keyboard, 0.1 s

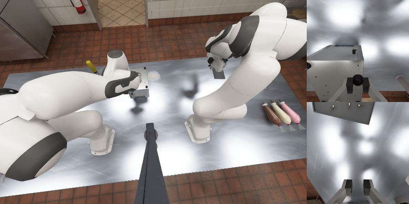R 471 753 636, -13 98 -12, 18 -9 -98, 20. L -178 686 420, 0 100 1, -99 0 -11, 17. Camera 889, 0 92 39, 100 0 0

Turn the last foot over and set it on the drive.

R> d18 f9 w5 i2 q1 l4 L> x6
